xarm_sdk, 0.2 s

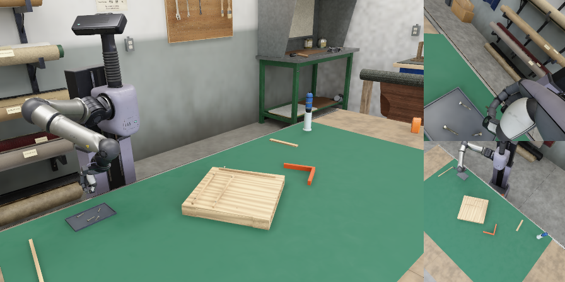R 325 -386 86, 0 -21 -98, -100 4 -1, 0, tips 15 34 90, 16 45 91, 5 37 57, -9 35 51. Base. Camera 1284 -924 654, -56 74 -37, 80 59 -4
arm.set_servo_cartesian([324.7, -386.5, 85.6, -179.5, -12.1, -92.3])
arm.set_gripper_position(0)
arm.move_thumb(15.0, 34.1, 90.0)
arm.move_index(15.7, 45.2, 91.4)
arm.move_middle(5.4, 37.2, 57.5)
arm.move_ring(-8.5, 34.5, 51.2)
base.move(0.0, 0.0, 0.0)

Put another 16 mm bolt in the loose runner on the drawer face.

arm.set_servo_cartesian([339.1, -385.6, 88.8, -179.2, -10.7, -101.4])
arm.move_thumb(15.1, 35.2, 89.5)
arm.move_index(15.9, 44.1, 90.4)
arm.move_middle(5.3, 37.3, 57.7)
arm.move_ring(-8.5, 34.6, 51.0)
